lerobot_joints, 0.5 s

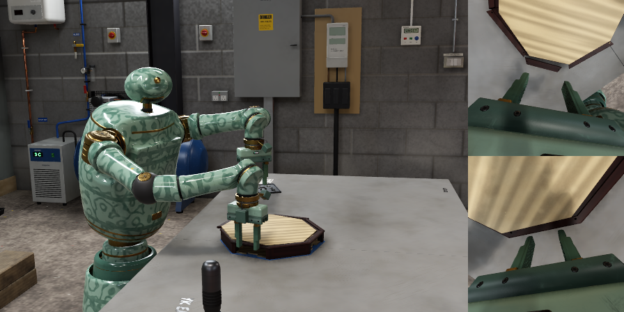R joints 88 26 -61 63 110 -125 -15, 660 -233 806, -1 0 -100, 100 0 -1, 45. L joints 116 19 -90 90 136 -114 63, 543 53 917, 0 0 -100, -72 -70 0, 64. Torso joints 179. Base. Camera 1374 -1616 1373, -47 86 -19, 88 47 -2
{"right_j1.pos": 88.2, "right_j2.pos": 26.2, "right_j3.pos": -61.5, "right_j4.pos": 63.2, "right_j5.pos": 109.7, "right_j6.pos": -124.6, "right_j7.pos": -15.5, "right_grip.pos": 41, "left_j1.pos": 115.7, "left_j2.pos": 18.9, "left_j3.pos": -89.8, "left_j4.pos": 89.8, "left_j5.pos": 136.4, "left_j6.pos": -114.4, "left_j7.pos": 63.1, "left_grip.pos": 58, "t1.pos": 178.8, "forward.pos": 0.0, "left.pos": 0.0, "turn_left.pos": 0.0}

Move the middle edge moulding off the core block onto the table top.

{"right_j1.pos": 88.1, "right_j2.pos": 26.4, "right_j3.pos": -61.4, "right_j4.pos": 63.7, "right_j5.pos": 109.3, "right_j6.pos": -124.0, "right_j7.pos": -15.3, "right_grip.pos": 30, "left_j1.pos": 115.7, "left_j2.pos": 18.9, "left_j3.pos": -89.8, "left_j4.pos": 89.7, "left_j5.pos": 136.4, "left_j6.pos": -114.4, "left_j7.pos": 63.1, "left_grip.pos": 58, "t1.pos": 178.8, "forward.pos": -0.1, "left.pos": -0.2, "turn_left.pos": 0.0}
